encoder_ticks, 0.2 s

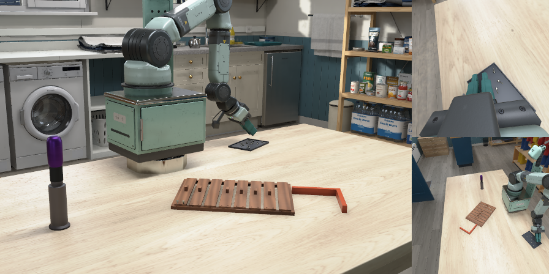R joints -105 59 -3 126 17 -48 6, -48 459 807, 9 69 -72, 99 -14 0, 10. Camera 1345 -839 1243, -77 59 -24, 61 79 1
856,2724,2008,3477,2241,1505,2121,10

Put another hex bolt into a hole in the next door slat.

858,2734,2034,3472,2250,1480,2093,10
